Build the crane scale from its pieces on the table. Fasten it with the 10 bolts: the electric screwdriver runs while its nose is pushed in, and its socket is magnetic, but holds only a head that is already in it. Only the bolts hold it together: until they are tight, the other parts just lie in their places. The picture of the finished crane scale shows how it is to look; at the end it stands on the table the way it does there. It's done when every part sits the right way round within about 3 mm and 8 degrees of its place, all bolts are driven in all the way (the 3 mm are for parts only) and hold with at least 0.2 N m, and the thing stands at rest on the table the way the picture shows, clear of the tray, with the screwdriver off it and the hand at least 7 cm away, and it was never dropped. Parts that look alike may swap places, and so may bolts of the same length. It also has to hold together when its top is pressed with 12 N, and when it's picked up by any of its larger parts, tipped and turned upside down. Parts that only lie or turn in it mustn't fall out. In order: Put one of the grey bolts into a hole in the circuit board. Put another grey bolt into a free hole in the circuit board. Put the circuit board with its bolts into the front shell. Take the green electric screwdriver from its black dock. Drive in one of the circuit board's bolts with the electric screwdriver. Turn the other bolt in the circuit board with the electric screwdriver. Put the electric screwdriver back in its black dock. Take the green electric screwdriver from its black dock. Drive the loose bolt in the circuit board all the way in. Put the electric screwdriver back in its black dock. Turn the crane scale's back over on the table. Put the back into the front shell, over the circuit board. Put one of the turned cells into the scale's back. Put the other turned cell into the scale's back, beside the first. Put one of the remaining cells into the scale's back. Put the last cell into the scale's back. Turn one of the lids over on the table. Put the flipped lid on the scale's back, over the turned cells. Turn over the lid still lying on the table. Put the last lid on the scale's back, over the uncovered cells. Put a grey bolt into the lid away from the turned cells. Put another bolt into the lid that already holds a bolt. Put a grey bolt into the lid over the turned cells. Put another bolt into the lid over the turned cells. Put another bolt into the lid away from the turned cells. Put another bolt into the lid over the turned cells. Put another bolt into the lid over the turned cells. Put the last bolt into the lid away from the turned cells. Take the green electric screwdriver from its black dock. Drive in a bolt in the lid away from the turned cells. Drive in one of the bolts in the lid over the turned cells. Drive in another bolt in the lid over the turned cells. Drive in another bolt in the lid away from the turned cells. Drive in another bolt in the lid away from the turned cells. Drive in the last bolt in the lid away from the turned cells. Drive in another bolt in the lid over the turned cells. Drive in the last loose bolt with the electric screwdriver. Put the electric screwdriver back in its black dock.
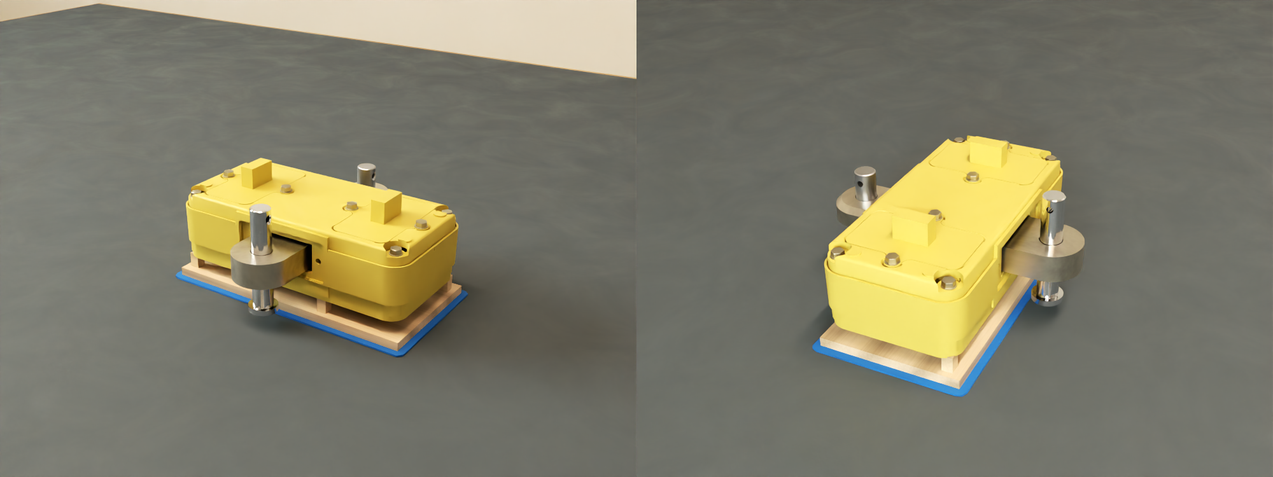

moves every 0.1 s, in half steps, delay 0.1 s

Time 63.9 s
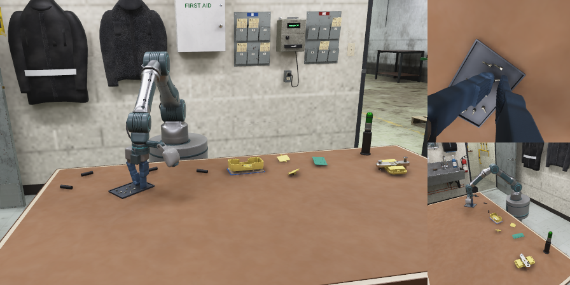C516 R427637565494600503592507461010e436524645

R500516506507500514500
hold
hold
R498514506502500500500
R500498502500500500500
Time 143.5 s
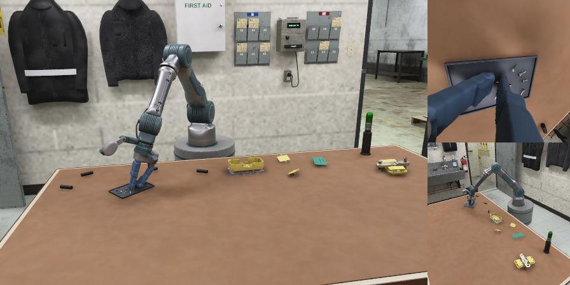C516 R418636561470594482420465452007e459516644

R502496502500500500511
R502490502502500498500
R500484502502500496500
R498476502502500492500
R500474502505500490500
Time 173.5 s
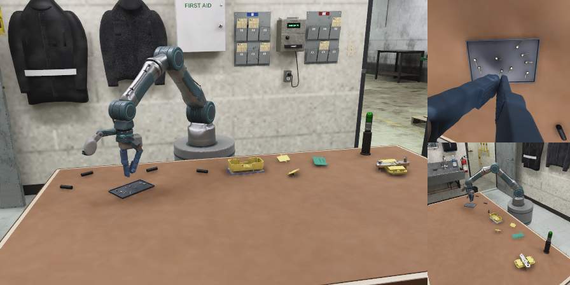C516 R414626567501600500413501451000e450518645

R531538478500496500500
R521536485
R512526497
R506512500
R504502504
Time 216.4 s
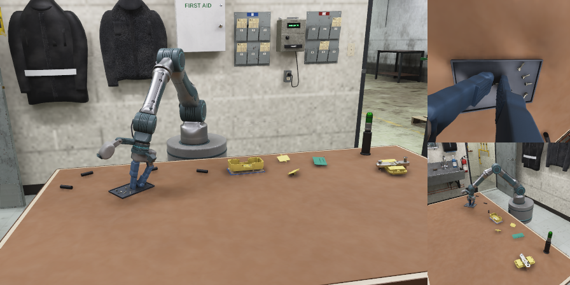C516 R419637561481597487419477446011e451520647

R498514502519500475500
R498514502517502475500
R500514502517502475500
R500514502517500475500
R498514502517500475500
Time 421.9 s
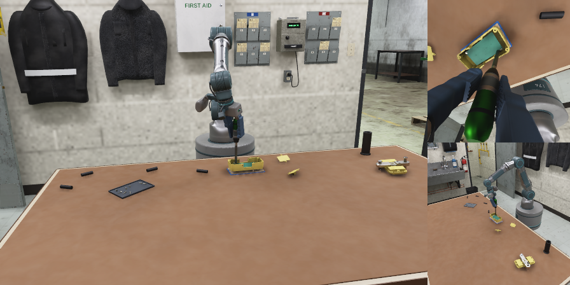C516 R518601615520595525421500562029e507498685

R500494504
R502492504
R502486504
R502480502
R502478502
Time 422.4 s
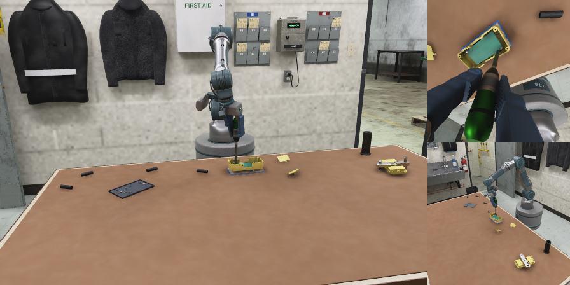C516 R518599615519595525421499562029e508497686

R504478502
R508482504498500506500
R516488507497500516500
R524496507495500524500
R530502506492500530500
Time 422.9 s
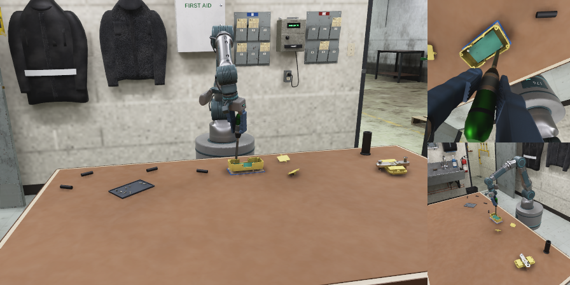C516 R521596616512596524422494562029e509496688

R532504508492500532500
R534506510492500532500
R531506512492500532500
R531506512492498532500
R526504509493498528500
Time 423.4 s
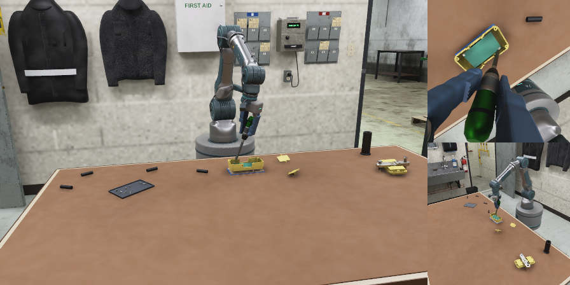C516 R529598618482597517426475563029e517496691

R520502505495500520500
R510498505497500510500
hold
R498496502500500500500
hold
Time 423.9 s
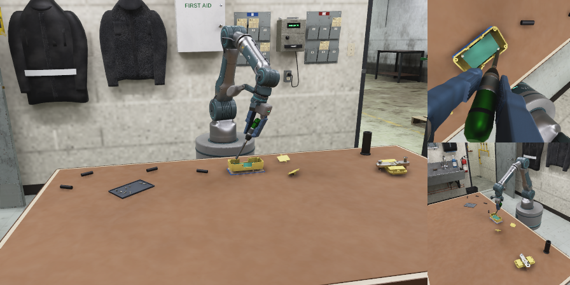C516 R533599619470594514429468563029e522497690

hold
R500496504
hold
hold
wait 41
R498500502500500502500
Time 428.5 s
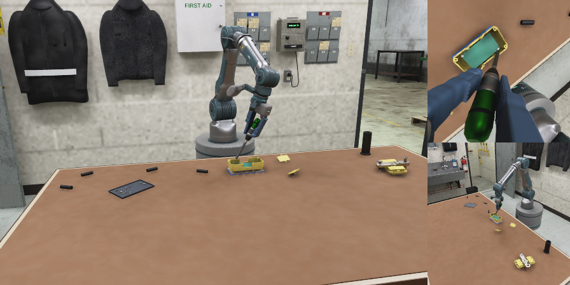C516 R533599619470594514429468563029e522497690

R496504500
R494506502
R492506502
R494506502
R496504502498502500500
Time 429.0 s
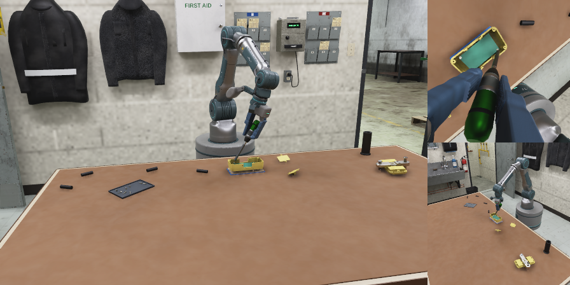C516 R531601618469594514430467563029e522497689

R498502502
R498502502
R498502502
R496502502
R496500502
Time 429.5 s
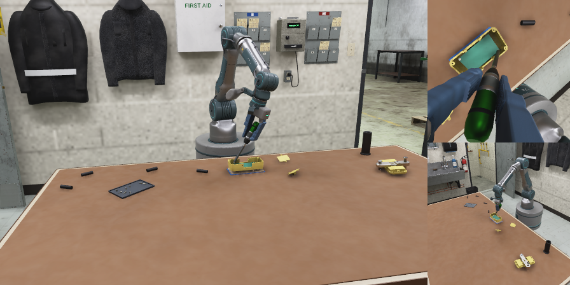C516 R531602618469594514430467564029e522497688

R498500502
R500496502
hold
hold
hold
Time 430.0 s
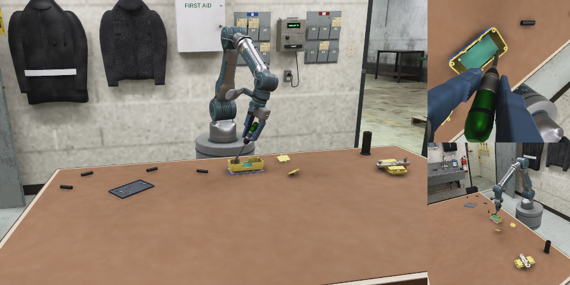C516 R531603618469594514430467564029e522497688

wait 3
R500498502
R498500502
R496502502
R496504502
hold
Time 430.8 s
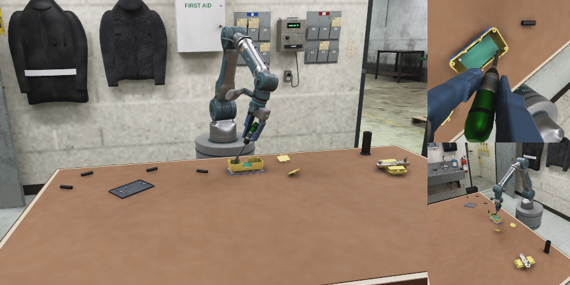C516 R531603618469594513430468564029e522497688

hold
R496502504
hold
R494502504
R494500504
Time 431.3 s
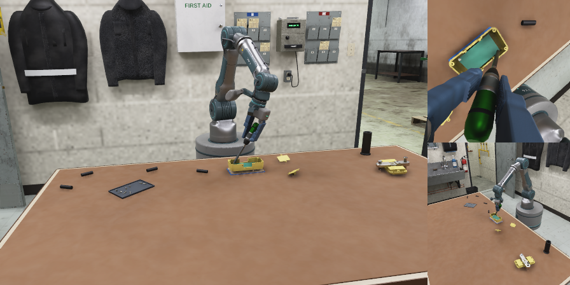C516 R531603618469594514430468564029e522497688

R492500502
hold
R494500500
hold
R496500500
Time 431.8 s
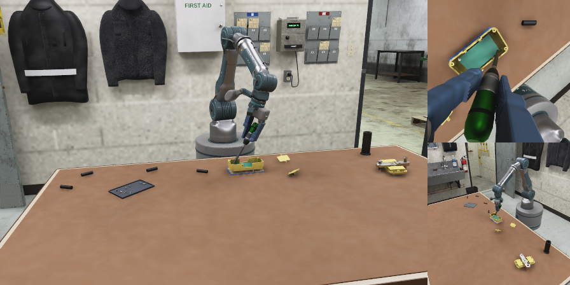C516 R530604618470594514430468564029e522498688

R496502500
hold
R498502502
R498504502
R498504504
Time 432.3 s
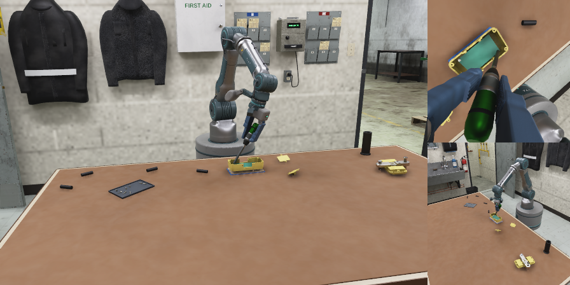C516 R531604618470594515430468564029e522498687

hold
R496500504
R494500502
R494500502500500500500
R494502502
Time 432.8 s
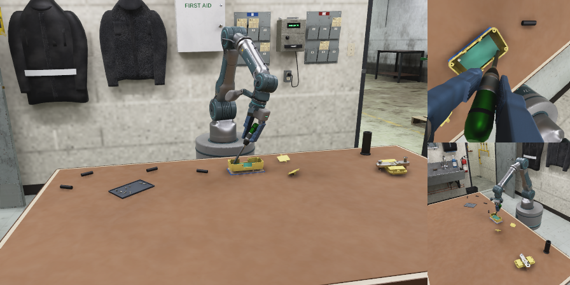C516 R531604618469594514430468563029e522498687

hold
hold
hold
hold
hold
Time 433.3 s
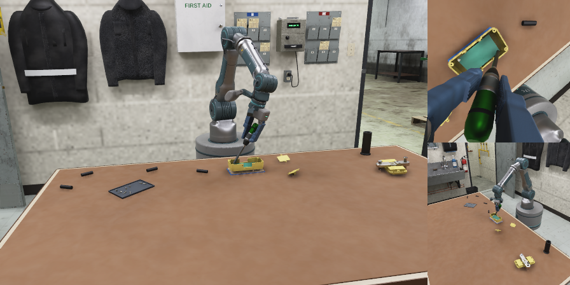C516 R530604618469594514430467563029e522498687

hold
hold
hold
hold
hold
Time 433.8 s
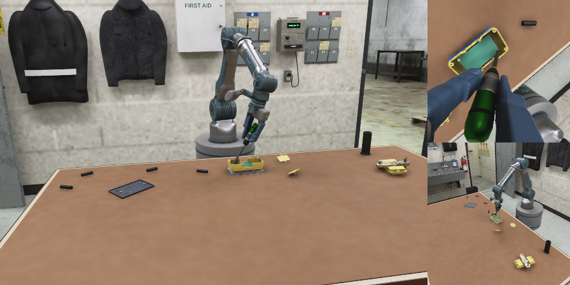C516 R530604618469594514430468563029e522498687

hold
hold
hold
hold
hold
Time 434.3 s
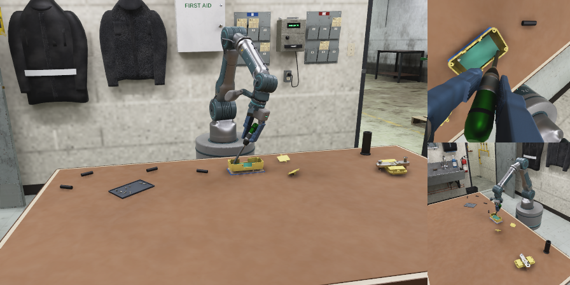C516 R530604618469594514430467563029e522498687

hold
hold
hold
hold
hold
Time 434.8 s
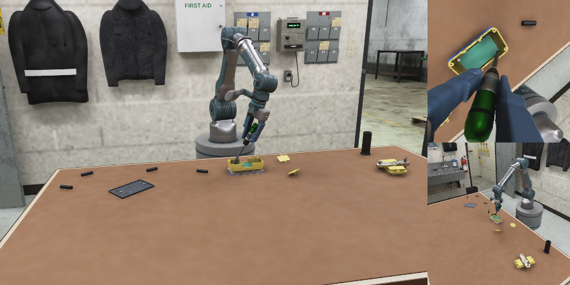C516 R530604618469594514430467563029e522498687

hold
hold
hold
hold
hold
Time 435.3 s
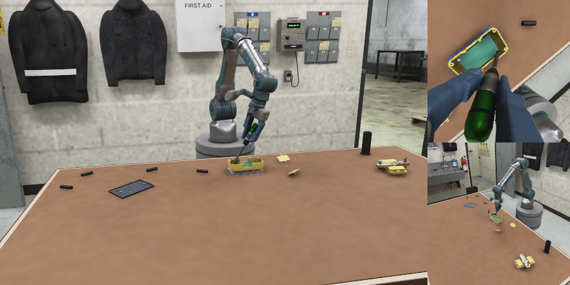C516 R530604618469594514430467563029e522498687

hold
hold
hold
hold
hold
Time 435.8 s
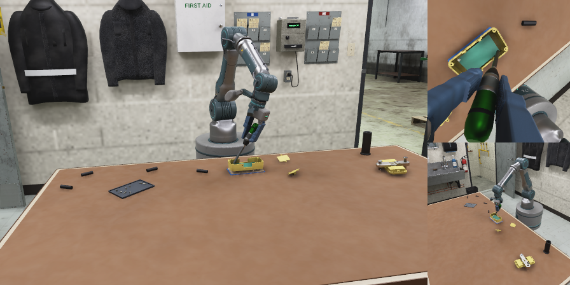C516 R530604618469594514430467563029e522498687

hold
hold
hold
hold
hold
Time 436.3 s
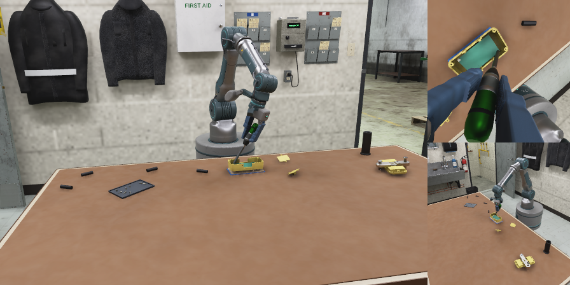C516 R530604618469594514430467563029e522498687

hold
hold
hold
hold
hold
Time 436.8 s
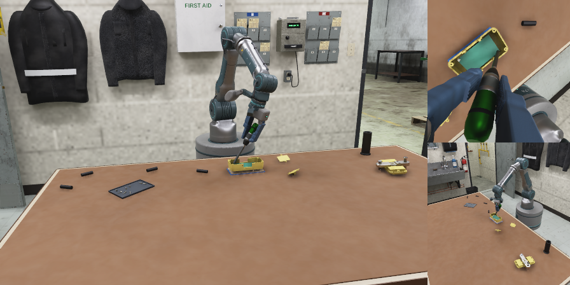C516 R530604618469594514430467563029e522498687

hold
hold
hold
R498500504
R498496504
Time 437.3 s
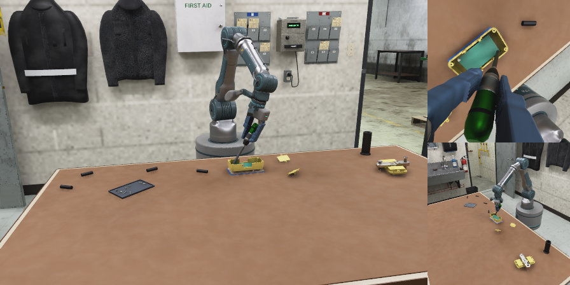C516 R530604618469594514430467563029e522498687

R498496504
hold
R498498502
R500496502
R500496504
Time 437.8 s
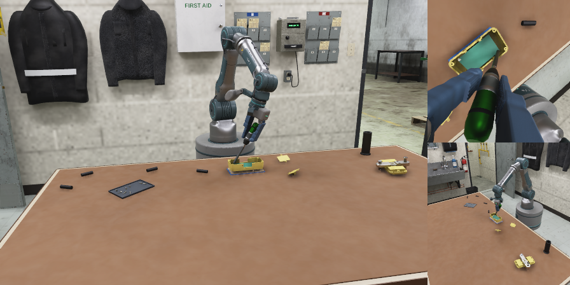C516 R531603618469594514430468563029e522498688

R500494504
R502494504
R502492504
hold
hold
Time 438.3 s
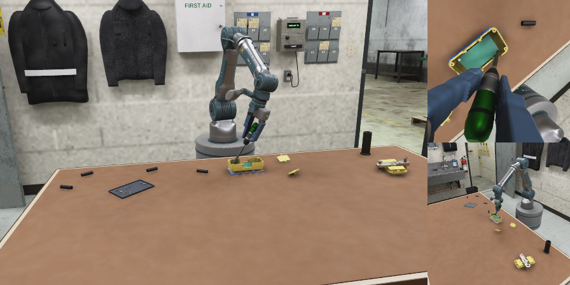C516 R531603618469594514430467564029e522498688

hold
hold
hold
hold
hold
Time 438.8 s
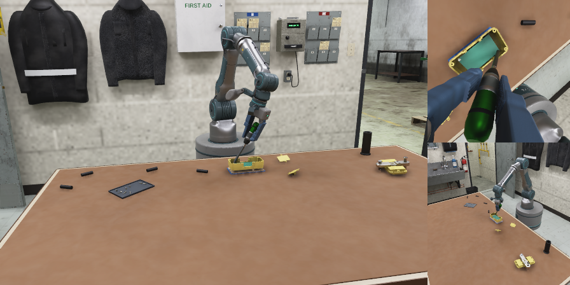C516 R531603618469594514430467563029e522498688

hold
hold
hold
hold
hold
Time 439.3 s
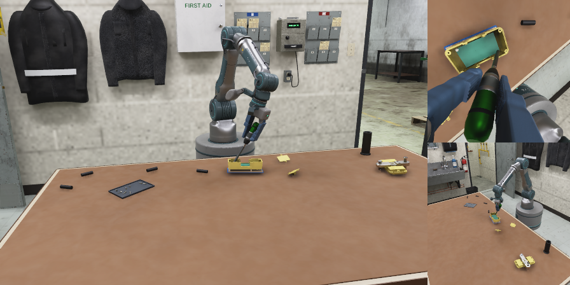C516 R531603618469594514430467563029e522498688

hold
hold
hold
hold
hold
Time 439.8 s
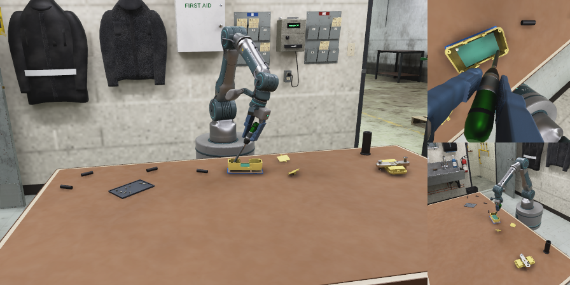C516 R531603618469594514430467563029e522498688

hold
hold
hold
hold
hold
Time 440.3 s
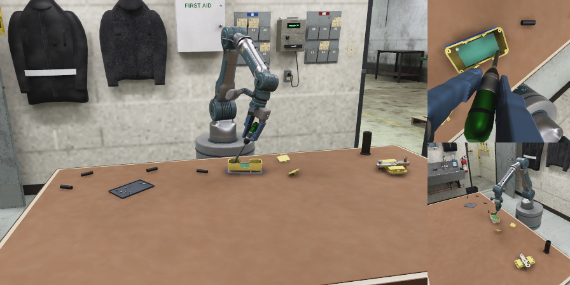C516 R531603618469594514430467563029e522498688

hold
hold
hold
hold
hold
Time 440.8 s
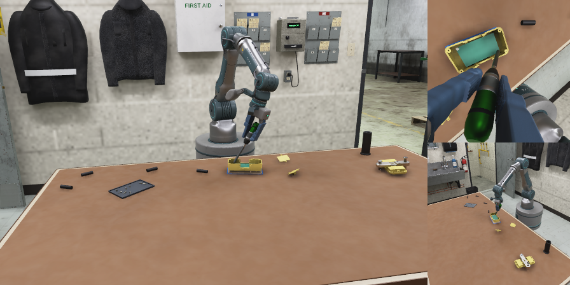C516 R531603618469594514430467563029e522498688

hold
hold
hold
hold
hold
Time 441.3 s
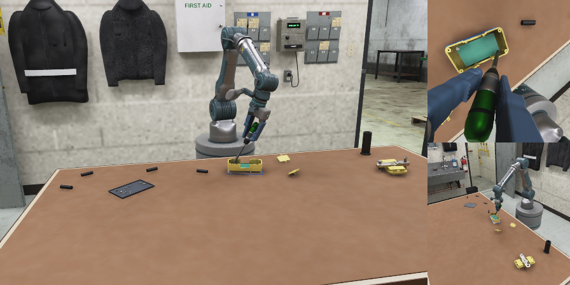C516 R531603618469594514430467563029e522498688

hold
hold
hold
hold
hold
hold
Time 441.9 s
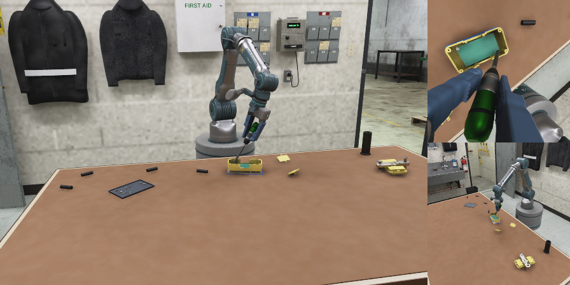C516 R531603618469594514430467563029e522498688

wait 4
R500494502
hold
R500492502
hold
R502492502
hold
hold
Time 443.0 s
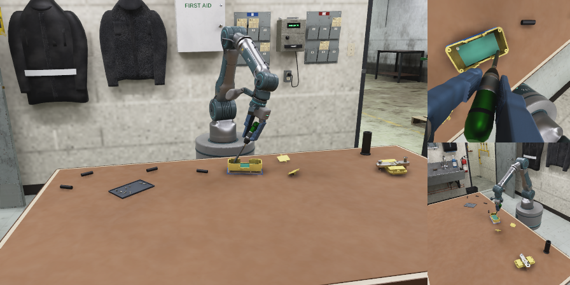C516 R531602618469594514430467563029e522497688

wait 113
R498496502
hold
hold
R498498502
hold
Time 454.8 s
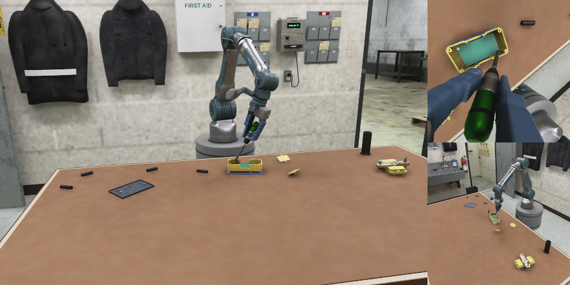C516 R531602618469594514430467564029e522497688

hold
hold
hold
hold
hold
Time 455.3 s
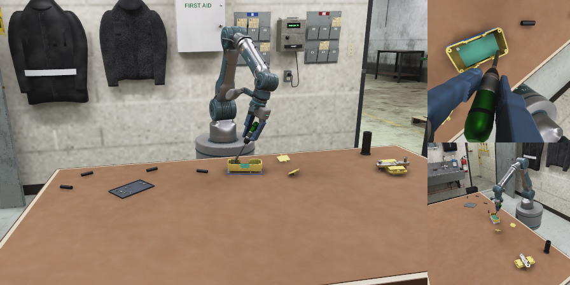C516 R531602618469594514430467563029e522497688

hold
hold
hold
hold
hold
